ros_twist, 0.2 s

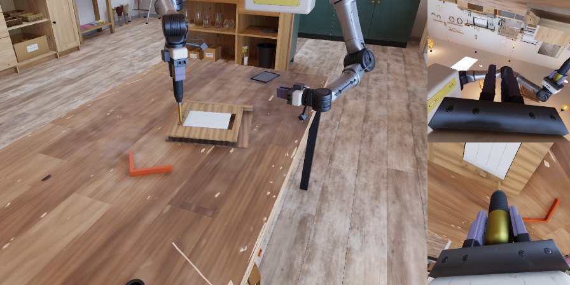R 661 -207 229, -1 1 -100, 66 75 0, 36. L 379 118 106, -26 -96 -6, 97 -26 1, 13. Base. Camera 1707 355 650, -80 -32 -51, -37 93 0

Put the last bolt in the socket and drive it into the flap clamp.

right_twist: {linear: {x: 0.000, y: 0.000, z: 0.000}, angular: {x: 0.00, y: 0.00, z: 0.00}}
right_gripper: {position: 0.000}
left_twist: {linear: {x: 0.000, y: 0.000, z: 0.000}, angular: {x: 0.00, y: 0.00, z: 0.00}}
left_gripper: {position: 0.013}
cmd_vel: {linear: {x: 0.000, y: 0.000}, angular: {z: 0.00}}
